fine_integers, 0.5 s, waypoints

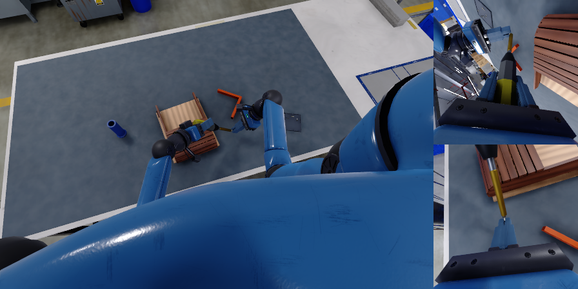R 442 -210 61, -1 58 -81, 100 0 -1, 2. L 451 -78 177, 50 -73 -47, 35 66 -66, 38. Base. Camera 85 -16 880, 35 -10 -93, -28 -96 0
44179,-21001,6136,-18683,-18590,-5902,163,45097,-7807,17738,1353,22532,-10725,3782,0,0,0

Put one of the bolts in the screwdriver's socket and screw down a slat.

44166,-21013,6171,-18681,-18589,-5912,31,44962,-7955,17806,1355,22517,-10740,2800,-2,12,1
